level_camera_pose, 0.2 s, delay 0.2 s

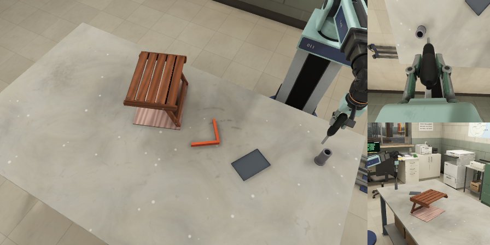R 580 901 598, 0 100 0, -92 1 40, 30. Base. Camera 1177, 0 83 55, 100 0 0
R645725400500600500408501540030 B500500500

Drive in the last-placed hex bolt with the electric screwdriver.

R622719416500600500408500540019
